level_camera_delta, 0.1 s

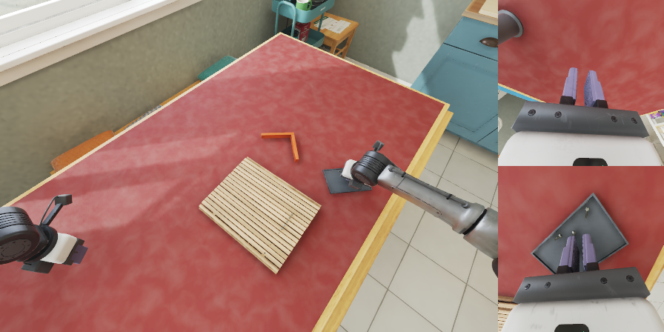R 361 651 371, 18 91 38, 90 0 -43, 11. L -421 551 99, 0 100 0, 99 0 -15, 16. Base. Head 0 58. Camera 680, 0 84 54, 100 0 0

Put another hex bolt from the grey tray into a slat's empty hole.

R501506502500500500499 L500500500 B500500500 E499500
